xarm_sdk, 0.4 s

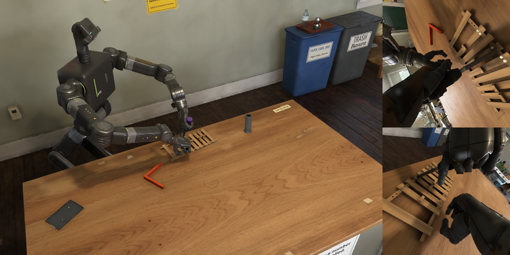R 569 -115 800, -1 0 -100, 65 76 0, 3, tips 18 34 107, 18 60 108, 6 44 74, -10 40 66, -21 39 60. L 613 -15 889, 80 -1 -61, 26 91 33, 0, tips 64 -97 79, 21 -29 73, 5 -27 62, -11 -25 57, -29 -45 74. Base. Camera 1073 -1413 2001, -26 76 -59, 96 29 -5
right.set_servo_cartesian([569.2, -115.1, 799.9, -179.8, -0.2, 139.3])
right.set_gripper_position(26)
right.move_thumb(17.8, 34.1, 106.5)
right.move_index(18.5, 60.3, 107.7)
right.move_middle(6.5, 43.7, 73.9)
right.move_ring(-9.6, 40.4, 66.1)
right.move_little(-21.2, 39.1, 59.6)
left.set_servo_cartesian([612.7, -15.4, 888.8, 151.6, 46.4, 142.5])
left.set_gripper_position(0)
left.move_thumb(64.2, -96.5, 78.7)
left.move_index(20.8, -29.0, 72.6)
left.move_middle(5.2, -26.8, 62.3)
left.move_ring(-11.5, -25.3, 57.1)
left.move_little(-28.9, -45.3, 74.2)
base.move(0.0, 0.0, 0.0)

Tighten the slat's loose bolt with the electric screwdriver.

right.set_servo_cartesian([569.3, -115.3, 799.7, -179.7, -0.2, 139.3])
right.set_gripper_position(30)
right.move_thumb(17.5, 33.7, 107.4)
right.move_index(18.4, 60.0, 107.5)
right.move_middle(6.4, 43.8, 73.4)
right.move_ring(-9.6, 40.5, 65.6)
right.move_little(-21.0, 39.3, 59.2)
left.set_servo_cartesian([613.6, -16.4, 895.1, 151.5, 46.3, 142.5])
left.move_thumb(64.2, -96.0, 79.8)
left.move_index(21.6, -28.9, 68.5)
left.move_middle(5.4, -28.0, 61.1)
left.move_ring(-11.4, -26.1, 54.5)
left.move_little(-28.9, -45.1, 74.0)
base.move(-0.2, -0.1, 0.0)
